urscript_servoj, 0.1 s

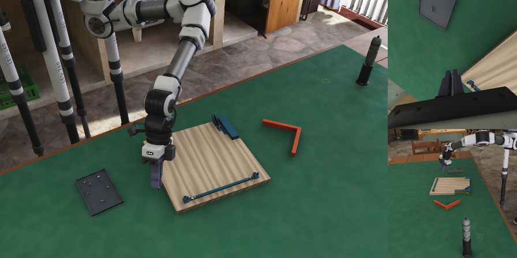R joints -12 109 108 103 82 45 80, 675 -387 84, 13 -40 -91, -15 90 -42, 6. Torso joints 578. Base. Camera 1080 -940 896, -34 66 -67, 89 46 0
servoj([-0.2087, 1.9018, 1.8833, 1.7977, 1.4376, 0.7816, 1.3952])
rq_move(242)
set_torso([0.578])
set_base([0.000, 0.000, 0.0000])

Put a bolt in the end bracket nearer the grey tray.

servoj([-0.1687, 1.9050, 1.8909, 1.7076, 1.4036, 0.9099, 1.7170])
rq_move(240)
